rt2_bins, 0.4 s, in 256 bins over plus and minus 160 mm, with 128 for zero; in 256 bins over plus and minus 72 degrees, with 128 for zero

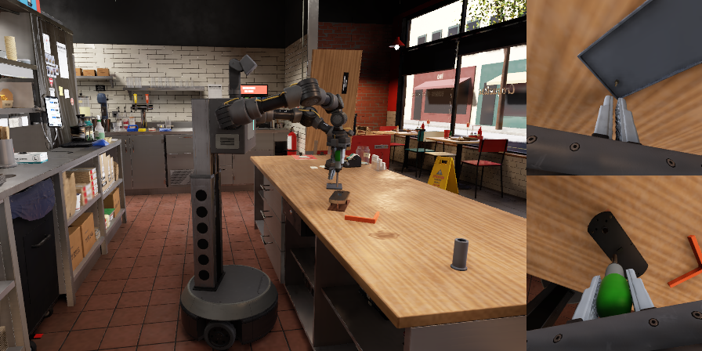R 588 -70 991, 2 3 -100, 79 -61 0, 35. L 581 414 807, -19 24 -95, -78 -63 0, 6. Base. Camera 447 -1906 1272, -13 97 -19, 99 13 0

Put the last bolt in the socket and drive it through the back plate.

0 128 128 128 128 128 128 255 129 127 125 128 128 127 236 128 128 128
